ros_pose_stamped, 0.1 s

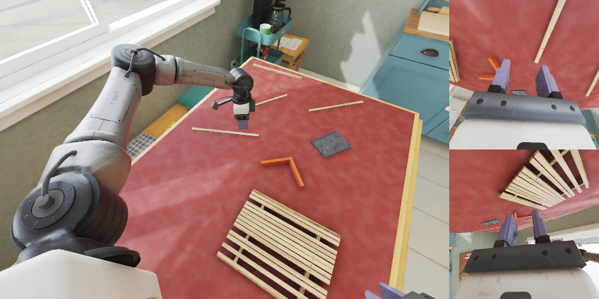R 479 -89 177, 0 55 -83, -99 10 7, 30. L 500 527 121, 7 -19 -98, 56 82 -12, 49. Base. Head 64 54. Camera 192 66 687, 25 53 -81, 90 -43 0
right_pose: {position: {x: 0.4785, y: -0.0887, z: 0.1771}, orientation: {x: -0.636, y: 0.715, z: 0.218, w: 0.190}}
right_gripper: {position: 0.0298}
left_pose: {position: {x: 0.4995, y: 0.5267, z: 0.1210}, orientation: {x: 0.292, y: 0.951, z: -0.080, w: 0.061}}
left_gripper: {position: 0.0487}
base: {forward: 0.0000, left: 0.0000, turn_left: 0.000}
head: {pan: 1.122, tilt: 0.943}

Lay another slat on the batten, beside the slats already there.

right_pose: {position: {x: 0.4786, y: -0.0888, z: 0.1774}, orientation: {x: -0.637, y: 0.715, z: 0.217, w: 0.190}}
left_pose: {position: {x: 0.4868, y: 0.5629, z: 0.1090}, orientation: {x: 0.295, y: 0.953, z: -0.035, w: 0.064}}
left_gripper: {position: 0.0517}
head: {pan: 1.119, tilt: 0.943}
